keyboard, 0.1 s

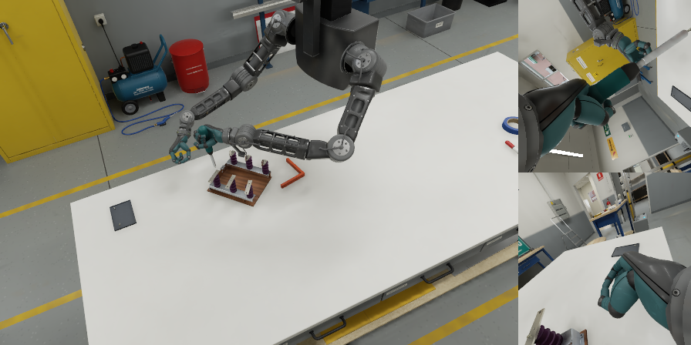R -439 1218 1270, 42 55 -72, -87 2 -49, 0, tips 18 39 106, 19 51 108, 6 43 70, -10 40 62. L -347 1000 1150, -90 12 -41, 42 1 -91, 0, tips 36 -63 103, 20 -36 69, 6 -35 69, -9 -32 63. Base. Camera 1340, -6 71 70, 100 8 0

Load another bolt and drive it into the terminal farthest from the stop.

L> d1 f1 w1 k1 q2 j1
